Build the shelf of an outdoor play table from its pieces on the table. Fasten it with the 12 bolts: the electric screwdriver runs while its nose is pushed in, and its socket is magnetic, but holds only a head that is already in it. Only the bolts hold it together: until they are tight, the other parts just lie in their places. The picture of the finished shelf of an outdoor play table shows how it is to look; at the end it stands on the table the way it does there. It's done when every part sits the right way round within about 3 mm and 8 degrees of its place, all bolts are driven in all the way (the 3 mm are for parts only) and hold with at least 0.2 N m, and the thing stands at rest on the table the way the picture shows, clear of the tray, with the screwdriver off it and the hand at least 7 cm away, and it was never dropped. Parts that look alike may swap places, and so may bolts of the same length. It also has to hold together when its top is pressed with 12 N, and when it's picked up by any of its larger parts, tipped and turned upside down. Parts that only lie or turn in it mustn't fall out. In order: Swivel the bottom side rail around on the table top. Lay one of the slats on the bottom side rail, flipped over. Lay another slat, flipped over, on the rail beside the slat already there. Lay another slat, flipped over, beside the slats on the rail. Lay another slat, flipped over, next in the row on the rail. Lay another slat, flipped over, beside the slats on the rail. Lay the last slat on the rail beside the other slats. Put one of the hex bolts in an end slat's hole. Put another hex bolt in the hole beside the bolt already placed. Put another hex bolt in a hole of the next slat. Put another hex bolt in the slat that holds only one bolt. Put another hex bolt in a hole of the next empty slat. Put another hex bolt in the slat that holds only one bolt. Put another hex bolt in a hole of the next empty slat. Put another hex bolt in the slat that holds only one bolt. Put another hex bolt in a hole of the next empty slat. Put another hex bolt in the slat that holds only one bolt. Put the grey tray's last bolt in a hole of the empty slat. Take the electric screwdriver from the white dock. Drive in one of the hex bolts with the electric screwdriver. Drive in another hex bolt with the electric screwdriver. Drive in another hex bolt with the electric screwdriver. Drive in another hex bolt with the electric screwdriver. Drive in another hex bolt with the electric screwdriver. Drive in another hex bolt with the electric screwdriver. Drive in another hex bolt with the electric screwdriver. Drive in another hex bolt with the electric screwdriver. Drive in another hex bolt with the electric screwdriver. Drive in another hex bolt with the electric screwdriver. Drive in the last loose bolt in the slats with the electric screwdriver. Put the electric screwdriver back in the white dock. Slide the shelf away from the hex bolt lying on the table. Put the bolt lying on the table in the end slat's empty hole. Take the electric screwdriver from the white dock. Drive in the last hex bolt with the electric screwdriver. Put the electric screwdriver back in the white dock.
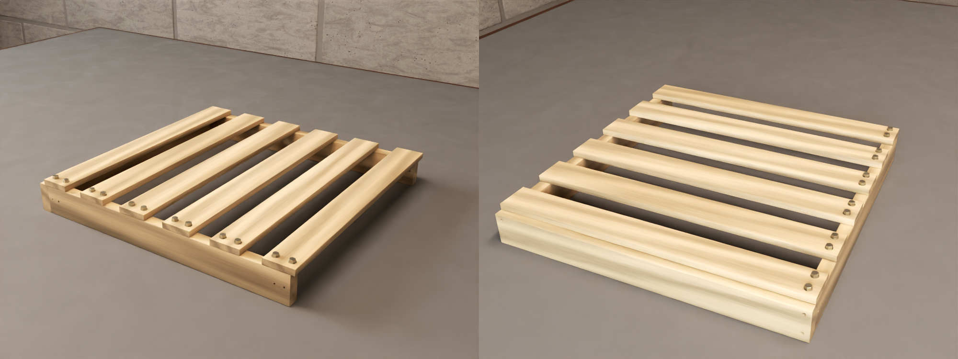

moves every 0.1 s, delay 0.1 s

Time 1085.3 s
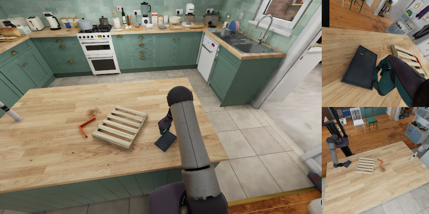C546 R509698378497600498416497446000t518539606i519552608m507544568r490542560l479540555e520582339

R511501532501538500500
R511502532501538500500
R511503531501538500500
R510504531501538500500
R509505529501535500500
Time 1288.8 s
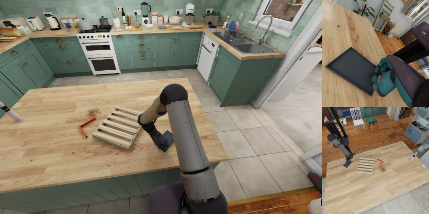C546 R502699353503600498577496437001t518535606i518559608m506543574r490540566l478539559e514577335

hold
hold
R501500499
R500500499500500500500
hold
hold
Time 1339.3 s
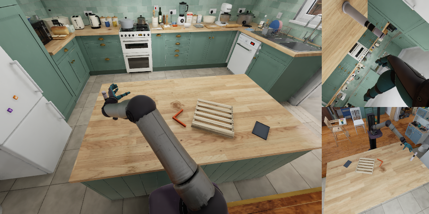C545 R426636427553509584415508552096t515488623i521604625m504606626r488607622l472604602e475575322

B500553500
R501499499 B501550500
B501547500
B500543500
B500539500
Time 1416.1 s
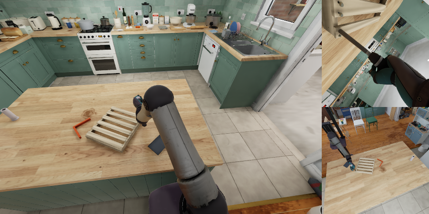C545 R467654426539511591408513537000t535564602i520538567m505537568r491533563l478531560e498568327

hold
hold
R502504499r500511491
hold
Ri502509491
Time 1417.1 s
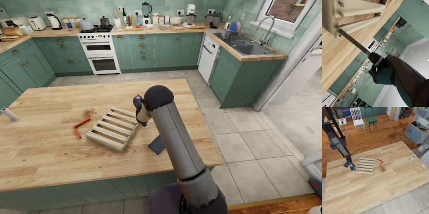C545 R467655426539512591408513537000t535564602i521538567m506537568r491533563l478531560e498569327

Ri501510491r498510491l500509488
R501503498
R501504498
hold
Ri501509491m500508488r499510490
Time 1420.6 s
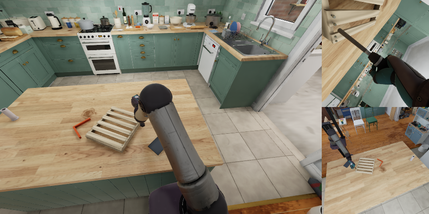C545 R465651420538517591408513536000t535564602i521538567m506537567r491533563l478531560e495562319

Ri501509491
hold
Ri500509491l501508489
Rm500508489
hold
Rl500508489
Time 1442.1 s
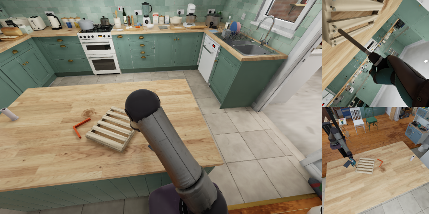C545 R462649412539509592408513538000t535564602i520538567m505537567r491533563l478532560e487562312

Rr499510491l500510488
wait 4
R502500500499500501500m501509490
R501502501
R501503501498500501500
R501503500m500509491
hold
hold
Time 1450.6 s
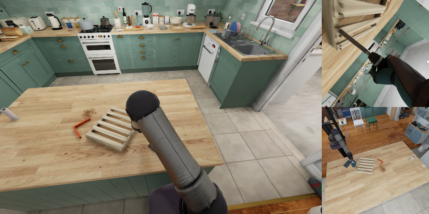C545 R462655414538513591408514537000t535564602i520538567m506537567r491533563l478532560e486565316

hold
Rl499510488
Rm499509491
hold
hold
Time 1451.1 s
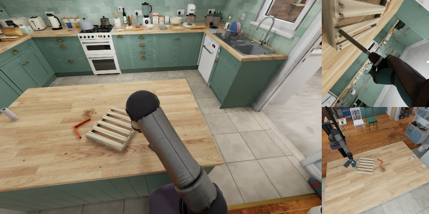C545 R462655414538513592408514536000t535564602i520538567m505537567r491533563l478532560e487565316

hold
Rr498510491
hold
Rm500509491
R502504499
hold
Re491507498
R501503498
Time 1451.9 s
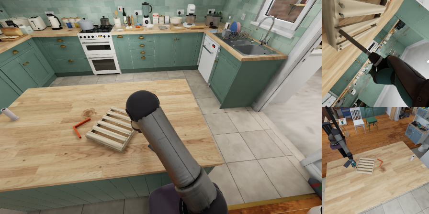C545 R462655414538513591408514537000t535564602i520538567m505537567r490533563l478532560e486565315

R501502498r499510491
R501501499
R502501501499501501500
R504502506495501502500r500510490
R506505512490500504500l500509487
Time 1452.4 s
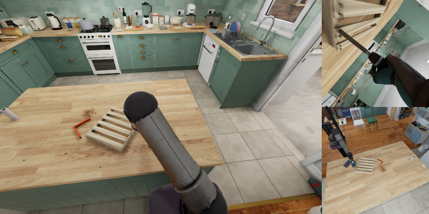C545 R462655414538513591408514537000t535564602i520538567m505537567r490533563l478532560e485565314

R508509517486500506500m500510492
R510512520483500508500r499510491
R511514521482501509500
R510516520481501509500m500509491
R509515519482500508500
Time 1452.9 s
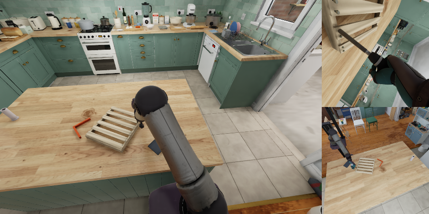C545 R465659421536536586407513534000t535564602i520538567m505537568r491533562l478532559e494563319

R508512515485500507500
R506506511490500506500
R504498505
R501491498501500501500m500508490
R498484490506500498500
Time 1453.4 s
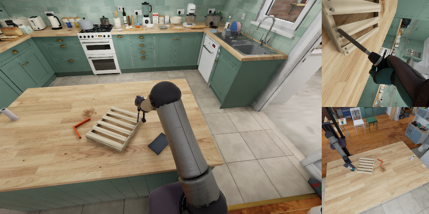C545 R469665428532556576406512532000t535564602i520538567m505537568r491533562l478532559e505565326

R494482481511500496500
R490479473515501494500
R488480467517501493500e466492469
R486480463519501492500
R487483463519501492500m500509490l500510488
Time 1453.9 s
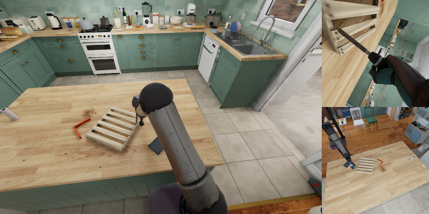C545 R465658420536541584407512534000t535564602i520538567m506537568r491533562l478532559e496561317

R488485464518500492500
R490488469516500493500r498511492
R493491476512501495500
R496494485507501497500
R498497492
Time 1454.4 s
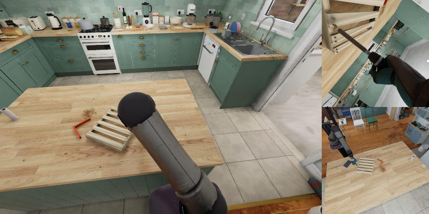C545 R459650405538514591408513537000t535564602i520538567m506537567r491533563l478532559e483560306

R500499497501500499500
hold
R501499499l499510488
hold
Rm500509491
hold
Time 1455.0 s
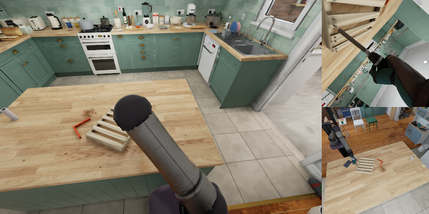C545 R458649403539510592408514537000t535564602i520538567m506537567r491533563l478532559e482561305

hold
hold
Rr499510491
hold
hold
Rm499509492
hold
hold
Ri500509490
hold
hold
Rl500510489
hold
Rm500509491
hold
hold
hold
hold
Ri501508490
hold
hold
hold
Rl499510488
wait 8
Rm500509491
Ri501508490
hold
Rr499511492
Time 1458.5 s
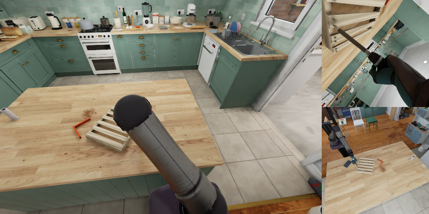C545 R458649403539510592408514537000t535564602i520538567m505537567r491533563l478532560e482561305

hold
hold
hold
hold
Rr499510491
Rl500510487
hold
hold
hold
hold
hold
hold
hold
hold
Rm500509492r498510491
hold
Rl499510488
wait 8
Rr499510492
hold
hold
hold
hold
hold
hold
Rr499510491
hold
hold
Rl500510488
Rm499509491
hold
hold
hold
Rm500509491
hold
hold
hold
hold
hold
hold
Rl499510488
hold
hold
hold
hold
hold
hold
Ri500508490
hold
hold
hold
R501499499
R501500498
R501501498
R501502498
R501502499
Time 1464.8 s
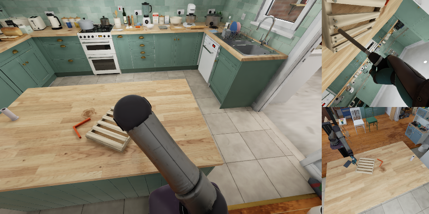C545 R458650403539510592408514537000t535564602i520538567m505537567r491533563l478532559e482561305

hold
Rl500510488
R501498499i501508490
hold
hold
hold
hold
Rm500509492
hold
hold
hold
hold
hold
Rm500509491
Rl499510488
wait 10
Ri501508489
hold
R501500499
R501502499
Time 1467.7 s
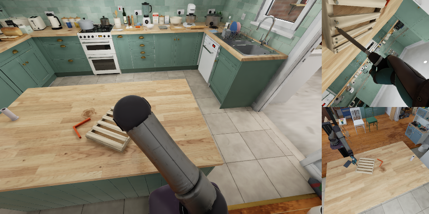C545 R458650403539510592408514537000t535564602i520538567m506537567r491533563l478532559e481561305

R501503499
R501503499l500510488
R501503499
R501503499
R501503500i501508490
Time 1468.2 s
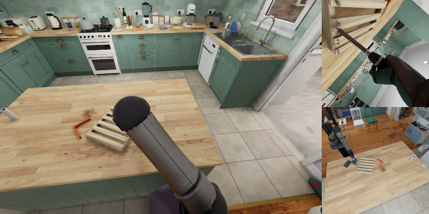C545 R458652403539510592408514538000t535564602i520538567m506537567r491533563l478532559e481563306

R501504500499500501500
R501504500
hold
R501503500
hold
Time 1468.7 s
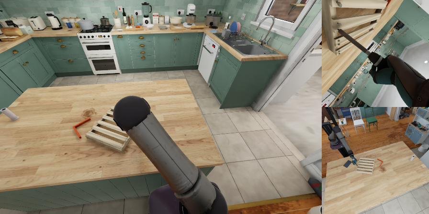C545 R458653404539511591408514537000t535564602i520538567m506537567r491533563l478532559e481563307

hold
R501503499r499511492
hold
hold
hold
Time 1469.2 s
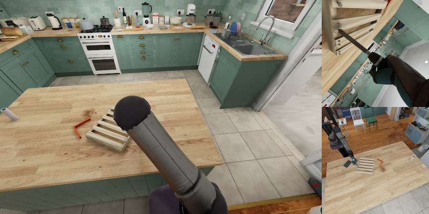C545 R458653404539512591408514537000t535564602i520538567m506537567r491533563l478532559e481563307

Ri500509490
Rl499510488
R501503499m499509492
hold
Rr498510491
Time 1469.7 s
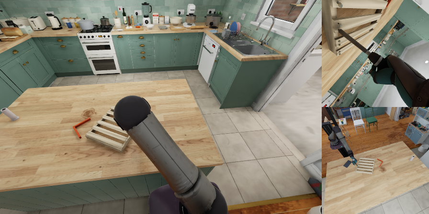C545 R458654404539512591408514537000t535564602i520538567m505537567r491533563l478532560e481563307

hold
hold
R501503498
Rm500509491
hold
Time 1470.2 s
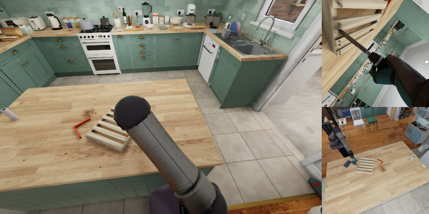C545 R458654404539512591408513537000t535564602i520538567m505537568r490533563l478532559e481563307

Ri501508490
Rr499510491
R500503499
Rl500510488
Rm501509491
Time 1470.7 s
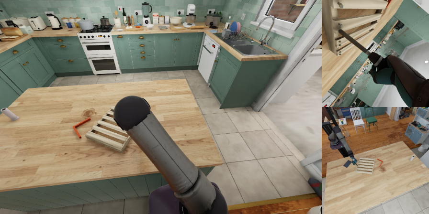C545 R458654404539512591408513537000t535564602i520538567m505537568r490533562l478532559e480564307

hold
hold
Rr499511492
R501503498m500509491
hold
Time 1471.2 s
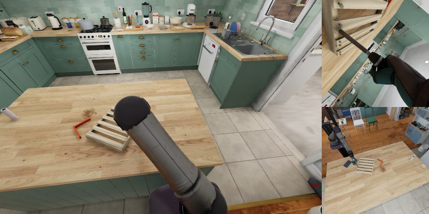C545 R458654404539512591408514537000t535564602i520538567m506537567r491533563l478532560e480564307

hold
hold
hold
hold
Rm499509491r499510491
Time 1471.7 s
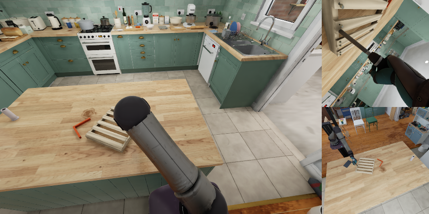C545 R458654404539512591408514537000t535564602i520538567m506537567r491533563l478532560e480564307

Ri501508490
hold
R501503499
hold
Rm500509491
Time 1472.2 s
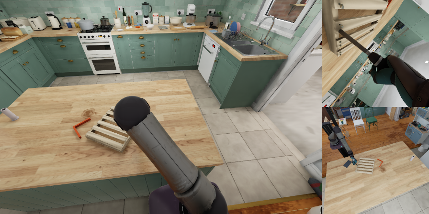C545 R458654404539512591408514537000t535564602i520538567m505537567r491533563l478532560e480564308

hold
hold
hold
hold
hold
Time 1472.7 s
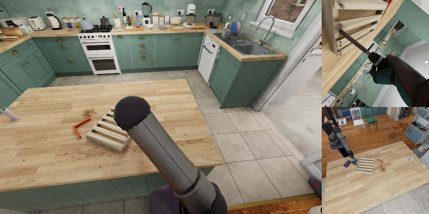C545 R458655404538512592408514537000t535564602i520538567m505537567r491533563l478532560e480564308

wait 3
R501501498
R501501498501500500500
R502501501498500501500
R504502505495500503500
R506504511490500505500
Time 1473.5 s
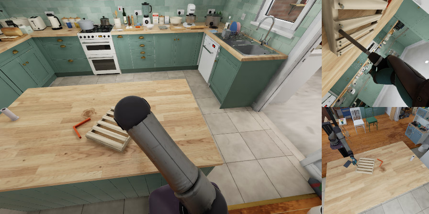C545 R459654404538514591408513537000t535564602i520538567m505537567r491533563l478532560e482563308

R508507516486500507500
R510510519483501508500
R510512520482501509500
R510514520481500509500
R509514519482500509500m500509492
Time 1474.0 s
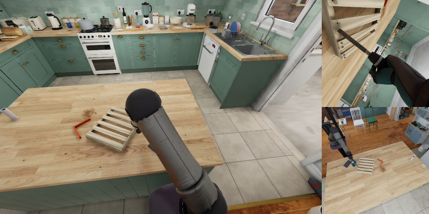C545 R462658411537535586407513535000t535564602i520538567m505537567r491533563l478532560e489561313

R508511516484500508500r500510491
R506507512488500506500
R504499506
R502491501499500501500r499510491
R499484494505500499500
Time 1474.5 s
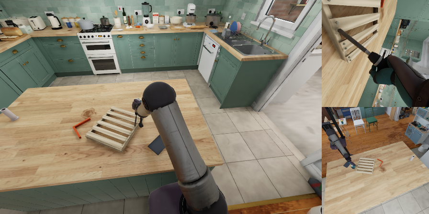C545 R465665418533556576406511532000t535564602i520538567m506537567r491533563l478532560e500562321

R496482487509501497500
R493480480513500495500
R491480476517501493500
R491481472519500492500r498510491
R490483471519501492500e472502474
